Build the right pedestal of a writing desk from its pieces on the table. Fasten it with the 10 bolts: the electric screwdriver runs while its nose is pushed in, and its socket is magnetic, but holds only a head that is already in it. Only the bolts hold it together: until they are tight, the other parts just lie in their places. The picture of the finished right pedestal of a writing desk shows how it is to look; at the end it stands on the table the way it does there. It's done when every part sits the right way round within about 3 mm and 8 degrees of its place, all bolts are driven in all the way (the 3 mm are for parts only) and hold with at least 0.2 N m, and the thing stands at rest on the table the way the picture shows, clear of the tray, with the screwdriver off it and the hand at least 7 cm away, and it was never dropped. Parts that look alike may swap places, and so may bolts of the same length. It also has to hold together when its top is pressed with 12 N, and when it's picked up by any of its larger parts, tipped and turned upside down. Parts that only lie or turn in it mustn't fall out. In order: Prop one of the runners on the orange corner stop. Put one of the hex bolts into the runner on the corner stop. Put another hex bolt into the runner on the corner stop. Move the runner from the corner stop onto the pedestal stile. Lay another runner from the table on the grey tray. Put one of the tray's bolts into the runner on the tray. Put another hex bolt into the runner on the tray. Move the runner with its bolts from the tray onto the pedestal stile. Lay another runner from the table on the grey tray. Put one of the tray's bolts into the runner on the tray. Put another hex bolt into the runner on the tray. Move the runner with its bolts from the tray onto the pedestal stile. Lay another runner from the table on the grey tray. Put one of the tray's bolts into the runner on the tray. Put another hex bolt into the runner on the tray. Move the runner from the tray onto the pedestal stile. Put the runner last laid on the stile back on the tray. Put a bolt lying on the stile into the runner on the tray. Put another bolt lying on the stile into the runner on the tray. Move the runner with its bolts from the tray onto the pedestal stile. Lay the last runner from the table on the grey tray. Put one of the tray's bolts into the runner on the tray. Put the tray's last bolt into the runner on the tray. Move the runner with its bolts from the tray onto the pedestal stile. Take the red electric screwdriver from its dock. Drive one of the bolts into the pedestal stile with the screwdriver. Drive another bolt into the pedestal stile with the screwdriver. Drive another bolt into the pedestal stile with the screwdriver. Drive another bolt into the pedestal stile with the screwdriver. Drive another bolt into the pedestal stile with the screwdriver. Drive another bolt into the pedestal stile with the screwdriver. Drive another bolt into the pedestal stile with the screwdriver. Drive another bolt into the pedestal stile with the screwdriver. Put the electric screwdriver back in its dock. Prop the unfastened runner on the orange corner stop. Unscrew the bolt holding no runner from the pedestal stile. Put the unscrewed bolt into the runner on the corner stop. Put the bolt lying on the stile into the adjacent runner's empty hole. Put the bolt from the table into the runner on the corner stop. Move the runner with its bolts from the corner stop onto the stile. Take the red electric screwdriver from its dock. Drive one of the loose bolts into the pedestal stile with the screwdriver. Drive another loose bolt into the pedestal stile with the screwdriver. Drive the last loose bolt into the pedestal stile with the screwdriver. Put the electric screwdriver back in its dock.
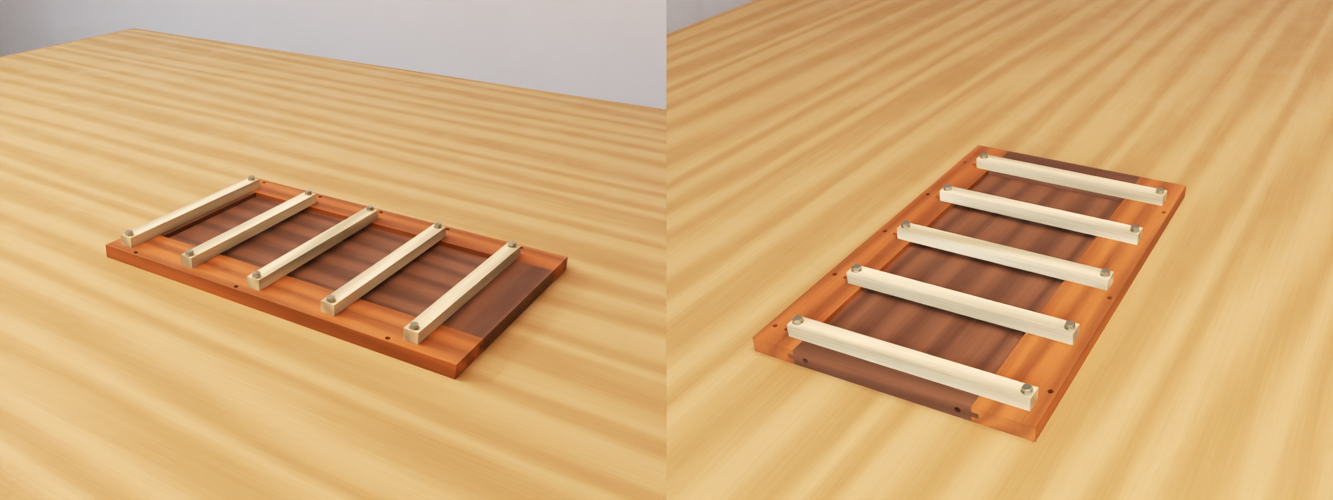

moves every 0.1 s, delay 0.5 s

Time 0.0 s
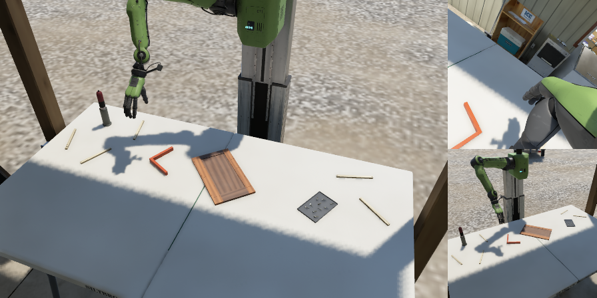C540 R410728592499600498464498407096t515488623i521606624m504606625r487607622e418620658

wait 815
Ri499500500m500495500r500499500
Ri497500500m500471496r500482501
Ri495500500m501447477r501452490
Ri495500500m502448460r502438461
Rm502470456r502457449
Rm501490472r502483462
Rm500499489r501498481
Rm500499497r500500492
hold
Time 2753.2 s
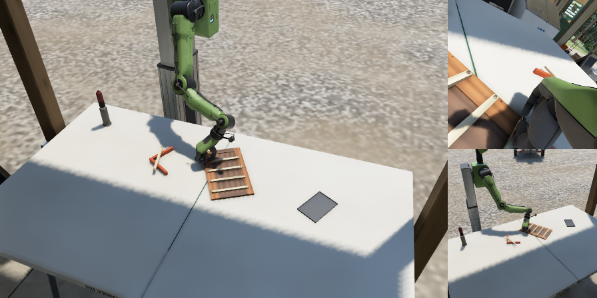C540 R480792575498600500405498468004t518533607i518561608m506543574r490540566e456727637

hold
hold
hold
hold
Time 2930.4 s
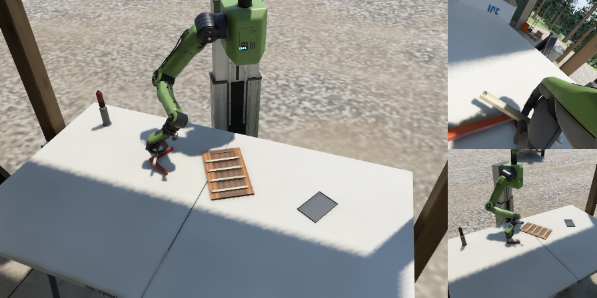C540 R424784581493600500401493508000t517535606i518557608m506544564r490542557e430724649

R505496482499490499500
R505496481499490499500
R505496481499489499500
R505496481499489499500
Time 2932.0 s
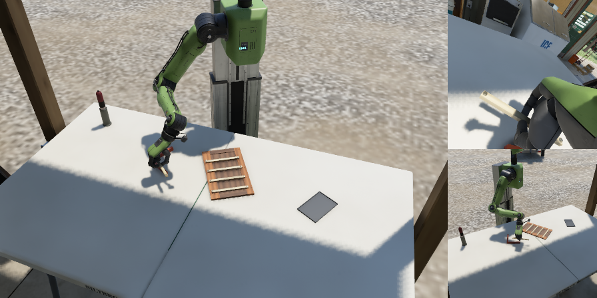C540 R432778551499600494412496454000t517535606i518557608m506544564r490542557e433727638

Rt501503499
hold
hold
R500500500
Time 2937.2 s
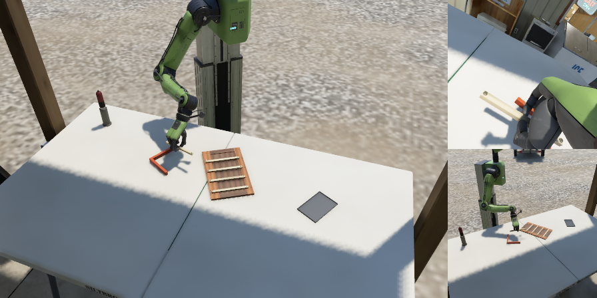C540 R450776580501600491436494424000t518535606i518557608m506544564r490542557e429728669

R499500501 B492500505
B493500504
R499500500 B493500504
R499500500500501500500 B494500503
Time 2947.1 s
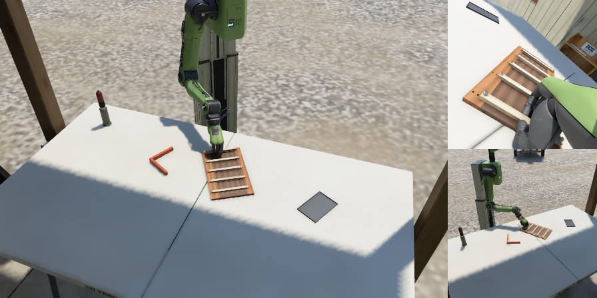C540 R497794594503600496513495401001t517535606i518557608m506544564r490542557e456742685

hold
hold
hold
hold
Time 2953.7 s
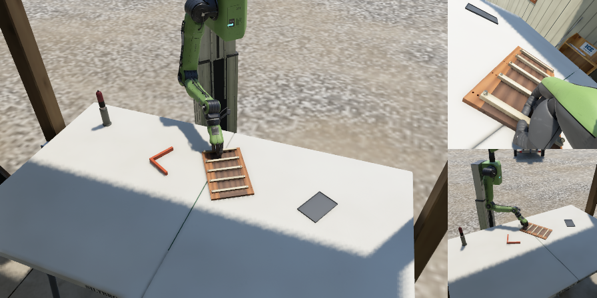C540 R497794594504600495512495401000t518535606i518557608m506544564r490542557e456742685

hold
hold
R500500500499500500500t500504498
R500500500498499500500
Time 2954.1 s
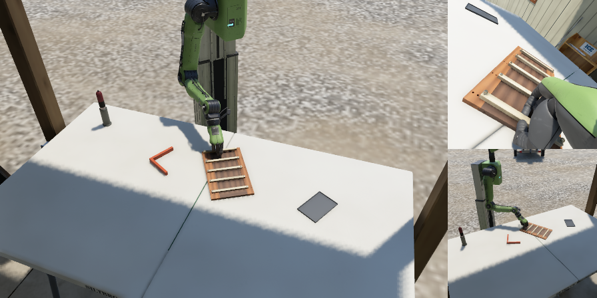C540 R497794594504600495512495401000t518535606i518557608m506544564r490542557e456742685

R500500500498499500500
R500500500498499499500t500503499
hold
R500500500499499500500
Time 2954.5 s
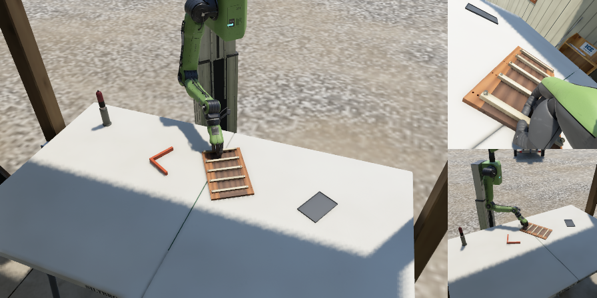C540 R497794594504600495512494401000t518535606i518557608m506544564r490542557e456742685

hold
R500500500500500500500
hold
hold
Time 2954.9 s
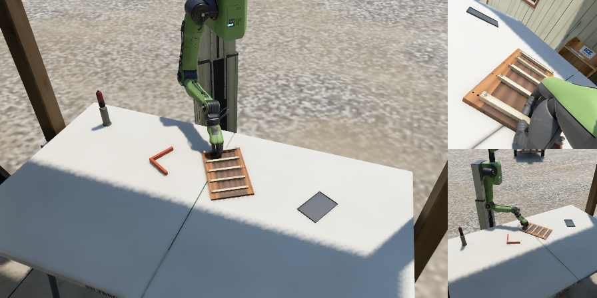C540 R497794593505600492513491401000t518535606i518557608m506544564r490542557e455742686

hold
hold
hold
hold
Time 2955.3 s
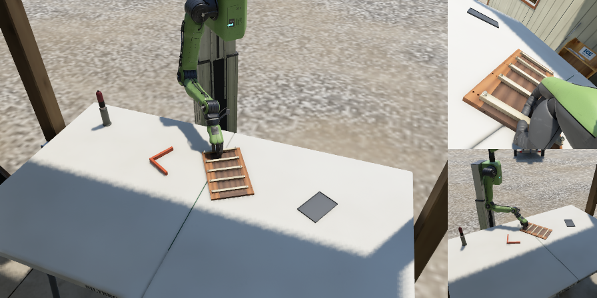C540 R497794593505600492514491401001t518535606i518557608m506544564r490542557e455742686

hold
hold
hold
hold
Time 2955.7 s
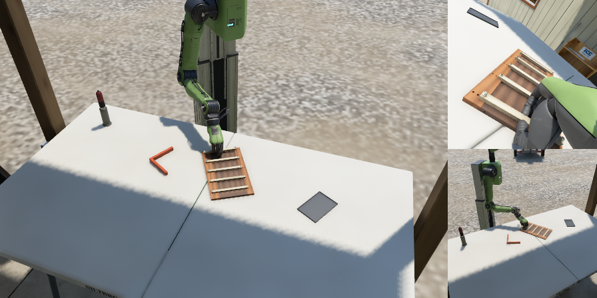C540 R497794593505600492514491401001t518535606i518557608m506544564r490542557e455742686

hold
hold
hold
hold
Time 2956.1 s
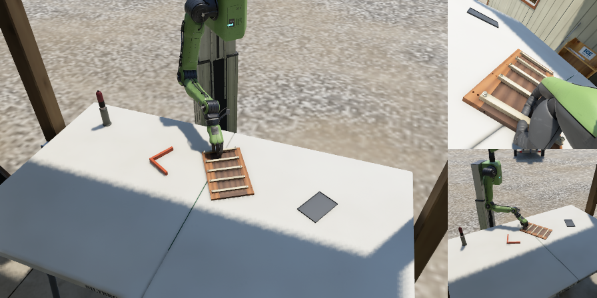C540 R497794593505600492514491401001t518535606i518557608m506544564r490542557e455742686

hold
hold
hold
hold
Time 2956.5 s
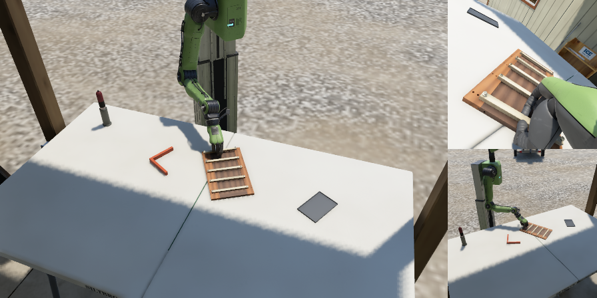C540 R497794593505600492514491401001t518535606i518557608m506544564r490542557e455742686

hold
hold
hold
R501500500501501500500
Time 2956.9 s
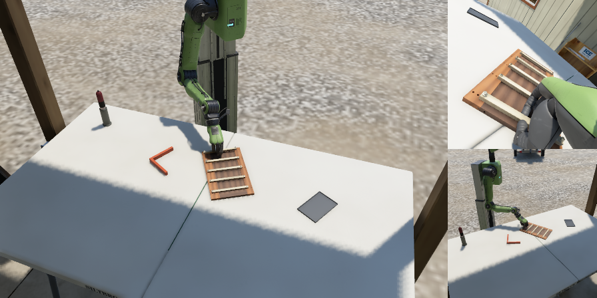C540 R497794593505600492514491401001t518535606i518557608m506544564r490542557e455742686

R501500500502502500500
hold
hold
hold
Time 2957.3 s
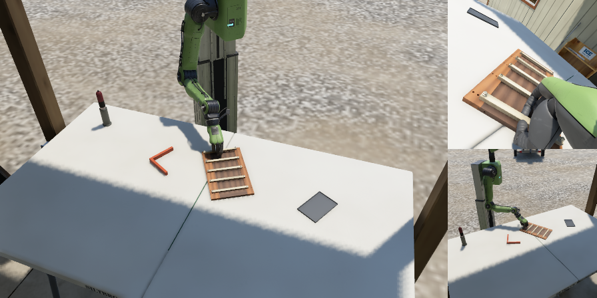C540 R497794593505600492514491401001t518535606i518557608m506544564r490542557e455742686

hold
hold
hold
hold
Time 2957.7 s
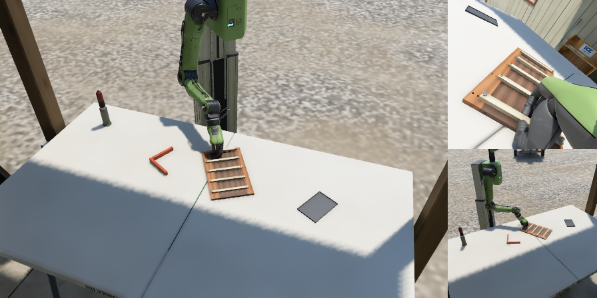C540 R497794593505600493512493401000t517535606i518557608m506544564r490542557e456742685

hold
hold
hold
hold
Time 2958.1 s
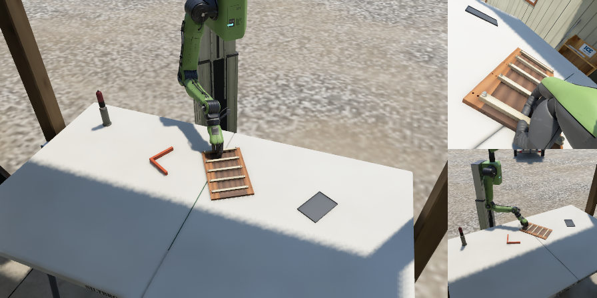C540 R497794593505600493512493401000t517535606i518557608m506544564r490542557e456742685

hold
hold
hold
hold
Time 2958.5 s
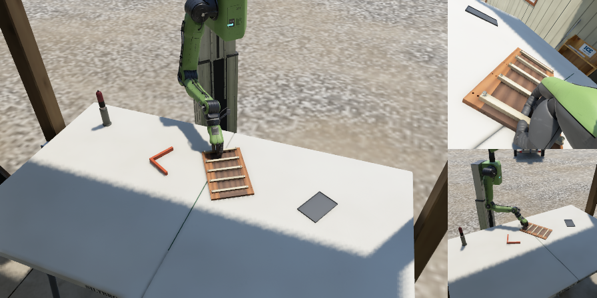C540 R497794593505600493512493401000t517535606i518557608m506544564r490542557e456742685

hold
hold
hold
hold
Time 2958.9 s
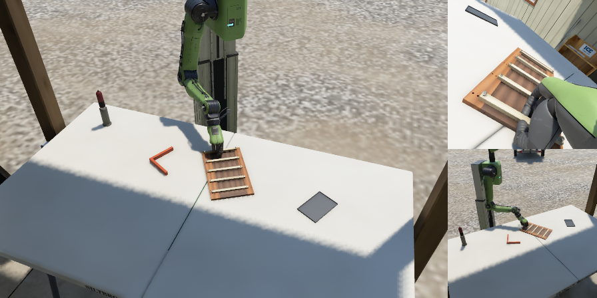C540 R497794593505600493512493401000t517535606i518557608m506544564r490542557e456742685

hold
hold
hold
hold
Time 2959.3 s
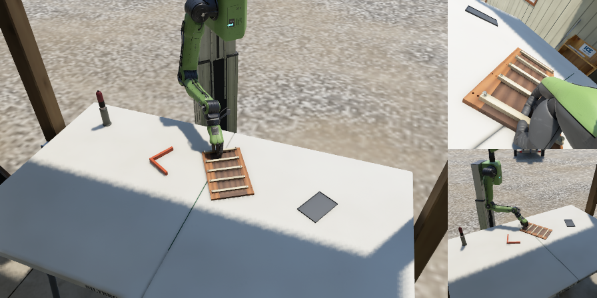C540 R497794593505600493512493401000t517535606i518557608m506544564r490542557e456742685

hold
hold
hold
R500500501499501499500
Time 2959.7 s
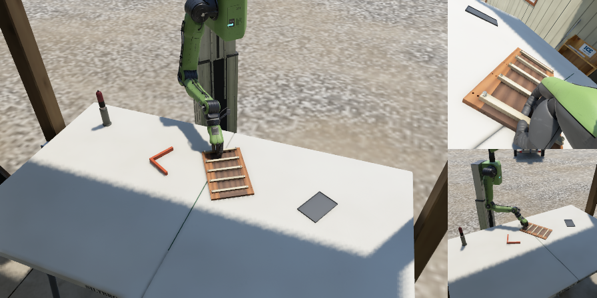C540 R497794593505600493512493401000t517535606i518557608m506544564r490542557e456742685

hold
hold
R500499500
hold
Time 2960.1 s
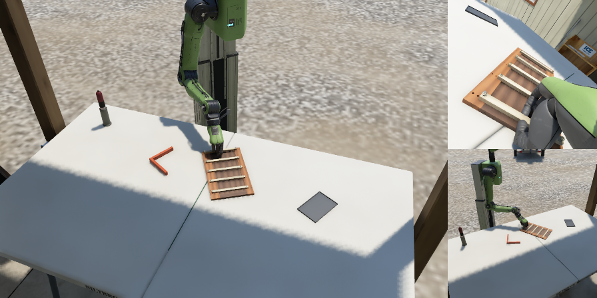C540 R497794593505600493512493401000t517535606i518557608m506544564r490542557e456742685

R500500500
hold
hold
hold
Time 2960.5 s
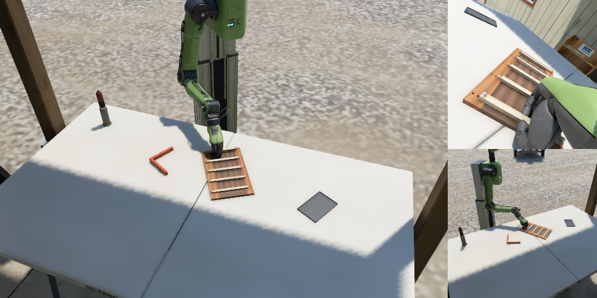C540 R497794594506600493511492401001t517535606i518557608m506544564r490542557e455742686

hold
hold
hold
hold
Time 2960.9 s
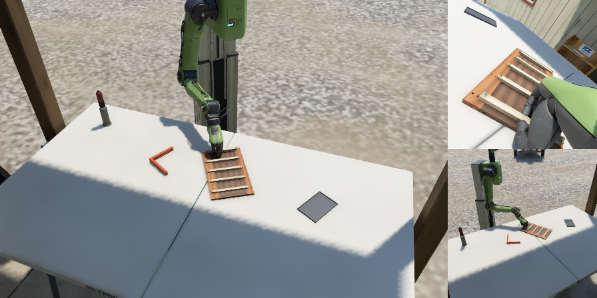C540 R497794594506600493511492401001t517535606i518557608m506544564r490542557e455742686

hold
hold
hold
hold
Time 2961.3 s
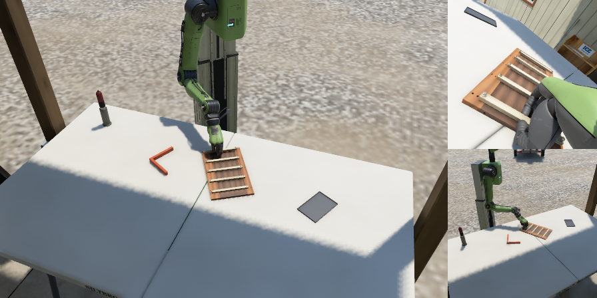C540 R497794594506600493511492401001t517535606i518557608m506544564r490542557e455742686

hold
hold
hold
hold
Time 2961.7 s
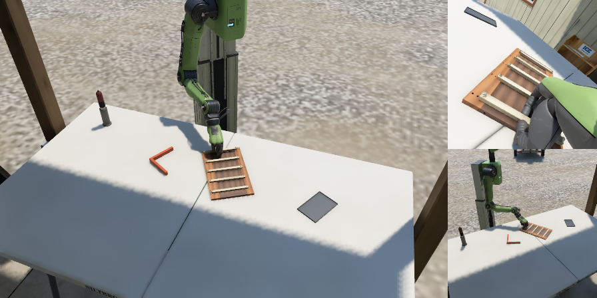C540 R497794594506600493511492401001t517535606i518557608m506544564r490542557e455742686

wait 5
R500501500
hold
R500501500
R500501500
hold
R500502500
hold
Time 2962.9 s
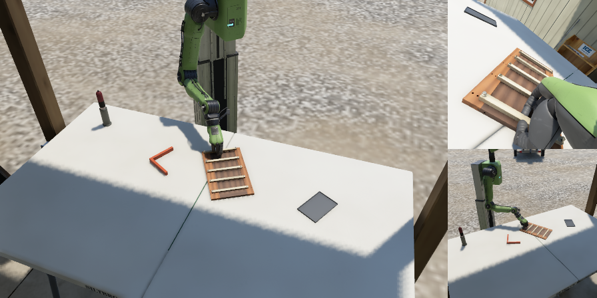C540 R497794594506600493511492401001t517535606i518557608m506544564r490542557e455742686

R500500500
hold
hold
hold
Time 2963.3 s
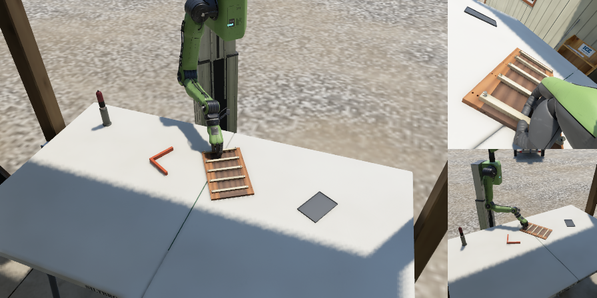C540 R497795593506600493511492401000t517535606i518557608m506544564r490542557e455742686

hold
hold
Rt501503499
hold
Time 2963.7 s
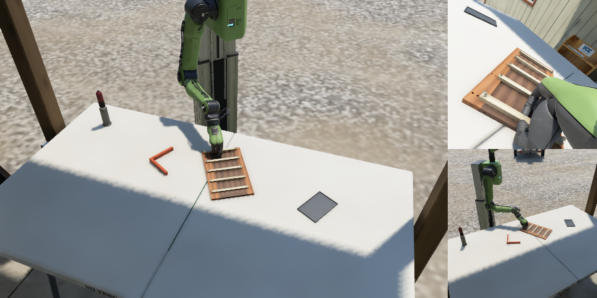C540 R497795593506600493511492401000t517535606i518557608m506544564r490542557e455742686

hold
hold
hold
hold
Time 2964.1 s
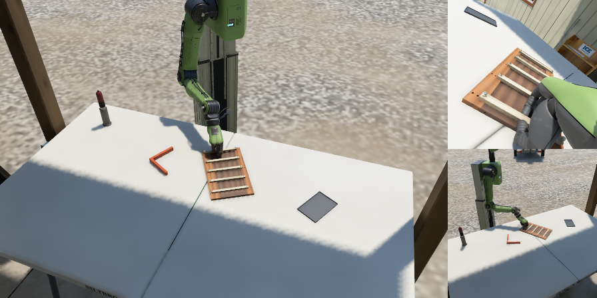C540 R497795593506600493511492401000t517535606i518557608m506544564r490542557e455742686

hold
hold
hold
hold
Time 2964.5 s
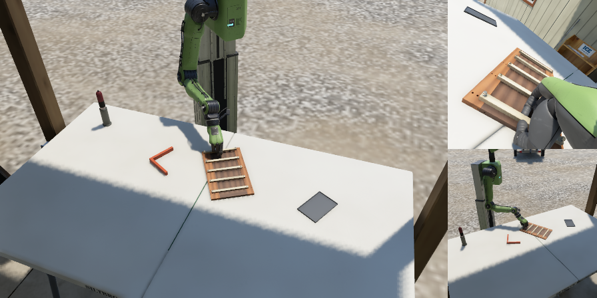C540 R497795593506600493511492401001t518535606i518557608m506544564r490542557e455742686

hold
hold
hold
hold
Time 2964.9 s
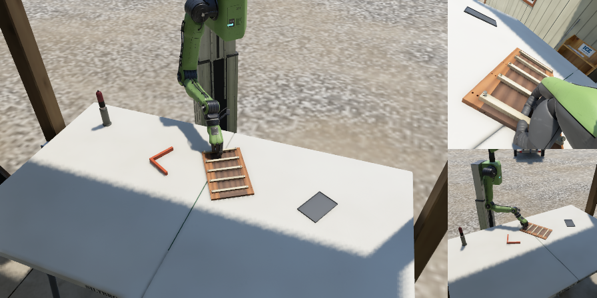C540 R497795593506600493511492401001t518535606i518557608m506544564r490542557e455742686

hold
hold
hold
hold
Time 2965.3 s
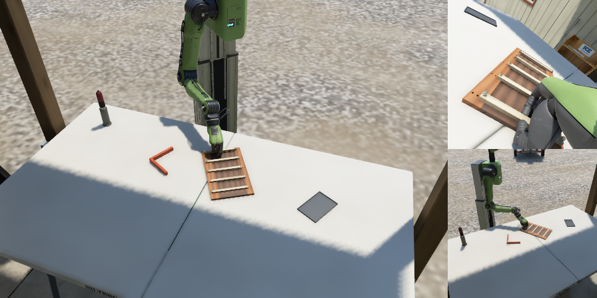C540 R497795593506600493511492401001t518535606i518557608m506544564r490542557e455742686

hold
hold
hold
hold
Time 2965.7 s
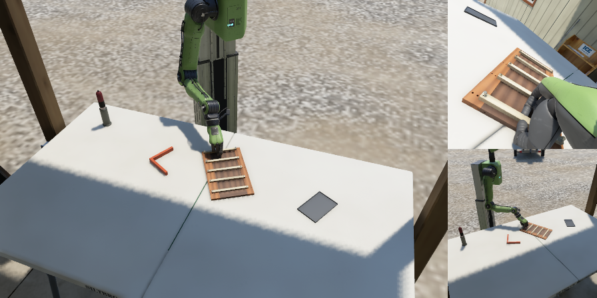C540 R497795593506600493511492401001t518535606i518557608m506544564r490542557e455742686

Rt500501500i500498499
Rt500499500i500501500
Rt500498500i500502500
Rt500497500i500503500
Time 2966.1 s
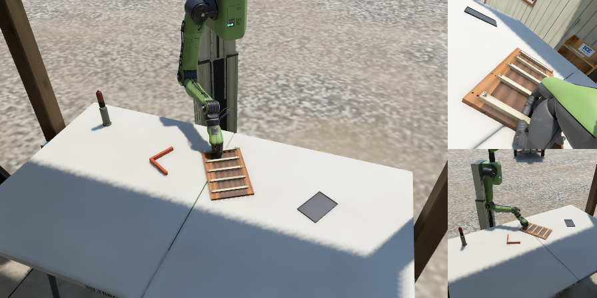C540 R497795593506600493511492401001t518535606i518557608m506544564r490542557e455742686

Ri500502500
Rt500498500
Rt500497501i499503500
Rm500500501r500500501
Rt500497501i499503500
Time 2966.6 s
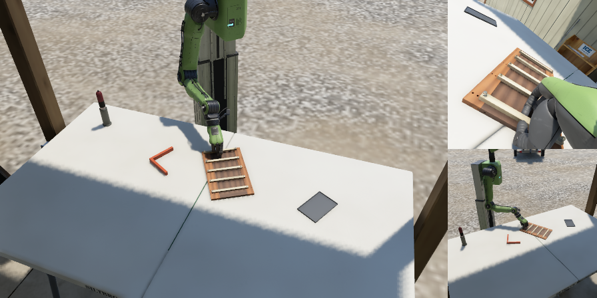C540 R497795593506600493511492401004t518533606i518559608m506544564r490542557e455742686

R500500500t500497501
R500498500
R499495500t500499501m500499506r500498505
R499490500t500502499i500498499m500499508r500498507
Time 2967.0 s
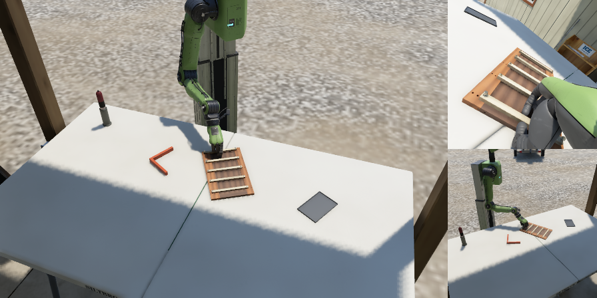C540 R497795593506600493511492401008t518531606i518562608m506544565r490542558e455742686

R500483500t500505498i501496498m500500504r500499504
R501476500500500501500t500501500i500500499m500500501
R501471500500501501500t500500501i500501501m500500502r500500502
R501478500m500500502
